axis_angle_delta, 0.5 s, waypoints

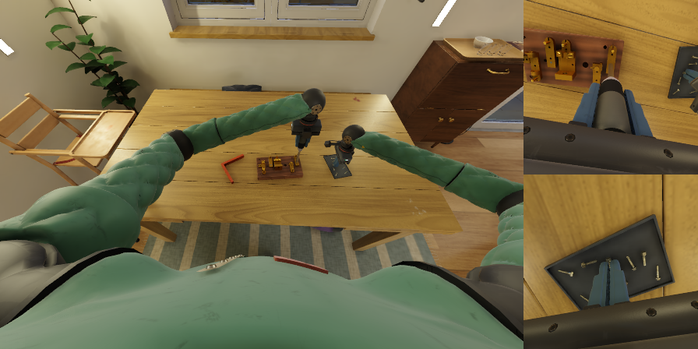R 691 -366 15, 0 0 -100, 100 3 0, 2. L 675 -154 179, 0 -1 -100, 0 -100 1, 31. Camera 133 -2 763, 54 3 -84, 4 -100 0

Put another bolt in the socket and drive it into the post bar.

right position: -2.5 2.2 4.6; rotation: 1.00 -0.01 -0.06 8.8; gripper: 0.0
left position: -0.1 0.1 2.5; rotation: -0.99 -0.14 -0.05 0.5; gripper: 2.1
